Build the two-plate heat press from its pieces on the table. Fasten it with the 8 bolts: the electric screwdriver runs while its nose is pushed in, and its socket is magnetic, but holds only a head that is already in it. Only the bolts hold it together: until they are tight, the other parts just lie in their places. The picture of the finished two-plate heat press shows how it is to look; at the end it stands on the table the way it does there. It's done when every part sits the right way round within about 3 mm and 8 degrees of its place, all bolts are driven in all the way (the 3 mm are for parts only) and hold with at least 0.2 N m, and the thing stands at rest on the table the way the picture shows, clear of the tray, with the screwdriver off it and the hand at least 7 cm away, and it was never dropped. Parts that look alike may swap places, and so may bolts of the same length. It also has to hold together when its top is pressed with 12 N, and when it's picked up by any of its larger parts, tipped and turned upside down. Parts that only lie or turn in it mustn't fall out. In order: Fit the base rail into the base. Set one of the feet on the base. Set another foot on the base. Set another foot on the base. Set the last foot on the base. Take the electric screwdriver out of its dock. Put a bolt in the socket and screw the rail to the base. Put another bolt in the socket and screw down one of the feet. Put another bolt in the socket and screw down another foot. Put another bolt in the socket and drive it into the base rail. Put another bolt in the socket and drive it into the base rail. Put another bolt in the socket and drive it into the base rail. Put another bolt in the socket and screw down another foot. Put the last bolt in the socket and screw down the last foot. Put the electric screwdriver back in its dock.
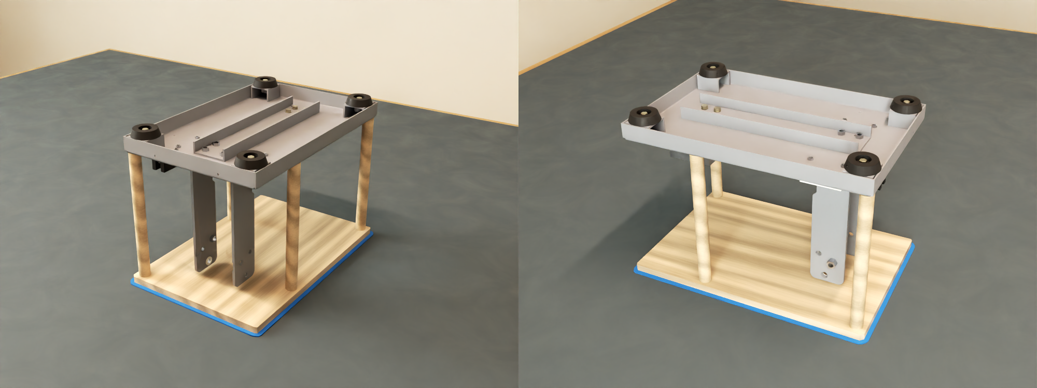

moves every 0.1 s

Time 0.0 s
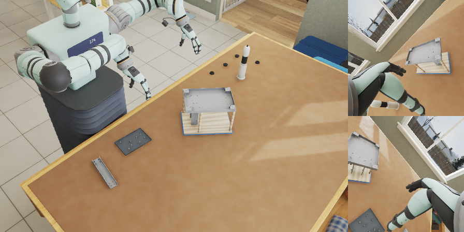C546 R464708488500600500578500437080t513490603i518589604m503589605e406651440 L516711570500600500422500563081t513510603i518411604m503411605e474687652

R498499500 L498498500
hold
hold
R499498500
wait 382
R498493500e496482506 L498493500e498488502
R498485500e491461513 L498484500e496473503
R497478501500500499500e490453516 L498478501500500499500e496465503
R497478501e492457515 L498478501e497465503
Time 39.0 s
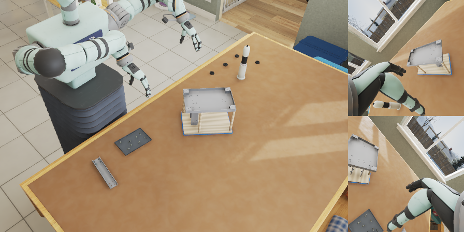C546 R464702488500600500578500437080t513490603i518589604m503589605e403638445 L517705569501600500422501563081t513510603i518411604m503411605e473678653

R498485500500500500500e495468512 L498485500e499473501
R500494498e498481509
hold
hold
L500497499500500500500
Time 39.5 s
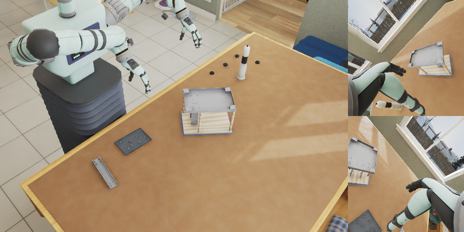C546 R464699488500600500578500437080t513490603i518589604m503589605e401628448 L517702569501600500422501563081t513510603i518411604m503411605e473671653

L498497500
R497498501
hold
hold
hold
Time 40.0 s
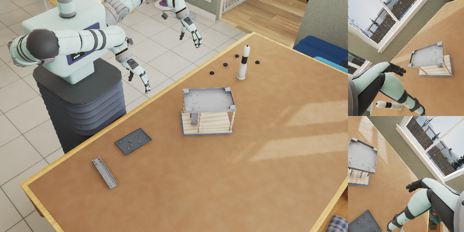C546 R464699488500600500578500437080t513490603i518589604m503589605e401628448 L516702570501600500422501563081t513510603i518411604m503411605e473671653

hold
hold
hold
hold
hold
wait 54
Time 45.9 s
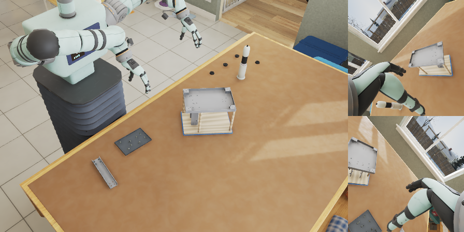C546 R464699488500600500578500437080t513490603i518589604m503589605e401628448 L517702569501600500422501563081t513510603i518411604m503411605e473671653

B499496495
B496488482
B493477467
B490467453
B487459442
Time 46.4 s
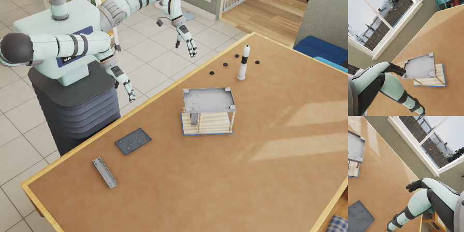C546 R451699476499600499571500430080t513490603i518589604m503589605e382628441 L511702552500600499429500570081t513510603i518411604m503411605e474670639

B484454435
B483452431
B484453432
B485456436
B487461445
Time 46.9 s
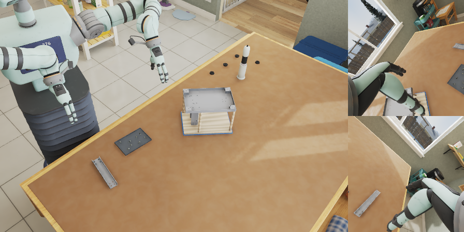C546 R401699447500600500550500413080t513490603i518589604m503589605e333628433 L479702504501600500450500587081t513510603i518411604m503411605e470671601

B490469456
B494479470
B497490486
hold
hold
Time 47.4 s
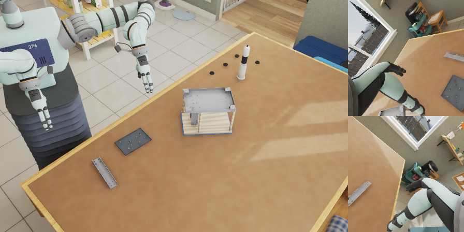C546 R387699442500600500543500410080t513490603i518589604m503589605e314628433 L469702493500600500457500590081t513510603i518411604m503411605e465671587

hold
hold
hold
hold
hold
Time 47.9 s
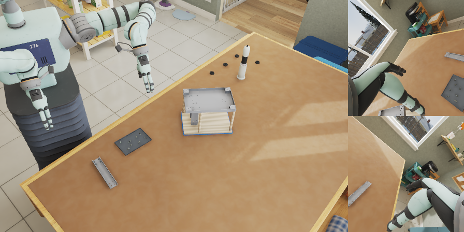C546 R387699442500600500543500410080t513490603i518589604m503589605e313628433 L469702493501600500457501590081t513510603i518411604m503411605e466671587

hold
hold
hold
hold
hold
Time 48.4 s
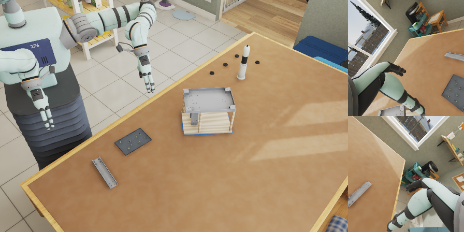C546 R387699442500600500543500410080t513490603i518589604m503589605e313628433 L470702493500600500457501590081t513510603i518411604m503411605e466671588

hold
L500499501
L505504501500501501500e500508500
L513512501500503502500e500520500
Re501499500 L519522500500505503500e501534498
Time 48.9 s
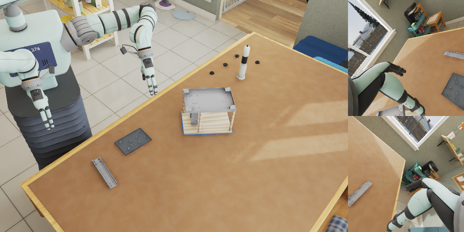C546 R387699442500600500543500410080t513490603i518589604m503589605e313630433 L474707494498600500459499591081t513510603i518411604m503411605e466675588

L521533496500509504500e500546492
L514548488500514505500e499552483
L501565477500520506500e498562470
L484573460500527506500e496565455
L463572443499534504500
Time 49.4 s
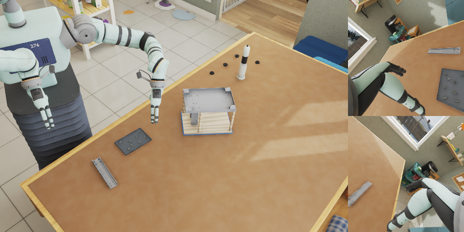C546 R387698442500600500543500410080t513490603i518589604m503589605e314628433 L477734484488599503490496599081t513510603i518411604m503410605e465705574

L442567433497540501500
L426556432495543499500
L419543437494543497500e481530427
L422530448493540494500
L432519460493535493500e481508445
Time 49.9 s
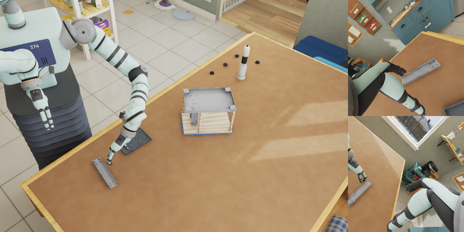C546 R387699442500600500543500410080t513490603i518589604m503589605e314627433 L437764447495600503567501574081t513510603i518411604m503410605e456724536

L449510473495526495500
L469505486497515497500
L486502495498506498500
hold
hold
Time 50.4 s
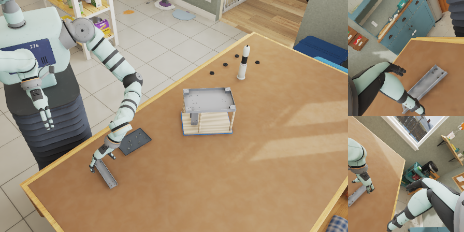C546 R387699442500600500543500410080t513490603i518589604m503589605e314627433 L426767441500600500580500559081t513510603i518411604m503410605e452725525

hold
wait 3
Lt500498501i500502501m500502500
Lt500493501i500507501m500508500
Lt500489501i500511501m500512500
Lt500488500i500512500m500512500
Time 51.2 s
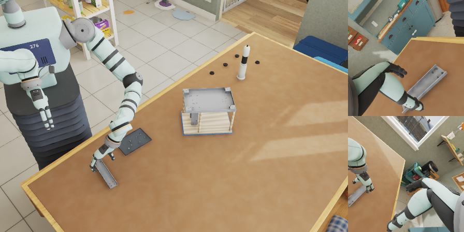C546 R387699442500600500543500410080t513490603i518589604m503589605e314627433 L426767441500600500580500560070t513502605i518420606m504419605e452725525

Lt500495500i500504500m500505500
Lt500496500i500504500m500504500
Lt500493500i500504500m500503500
Lt500485500i500510500m500506500
Lt501480499i500513500m500507500
Lt500504500i500498500m500499500
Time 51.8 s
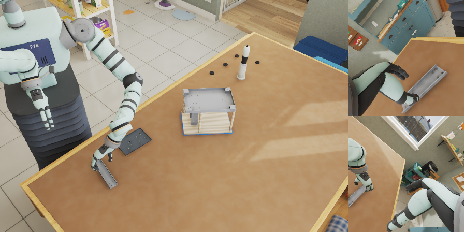C546 R387699442500600500543500410080t513490603i518589604m503589605e314627433 L426767441500600500580500560044t513486605i518432606m504428605e452725525

Lm500497500
Lt499513500
hold
hold
hold
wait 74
